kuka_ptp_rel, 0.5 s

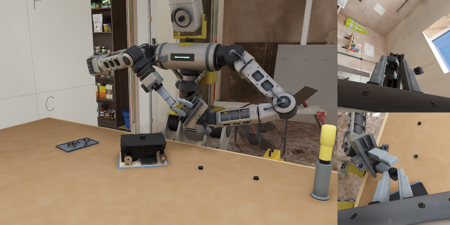R joints 83 17 -78 91 -70 70 -45, 387 97 215, -27 59 -76, 91 42 0, 16. L joints 30 53 -89 128 -91 -72 -131, 377 117 203, 85 -29 44, -25 52 82, 28. Torso joints 365. Base. Camera 1280 602 418, -84 -48 -23, -50 87 0

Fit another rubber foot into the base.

R: PTP_REL {A1 2.83, A2 1.03, A3 -1.63, A4 1.34, A5 -1.75, A6 3.35, A7 0.18}
R: GRIP(12.1)
L: PTP_REL {A1 -1.54, A2 3.96, A3 -0.82, A4 -0.56, A5 -3.36, A6 -1.41, A7 4.70}
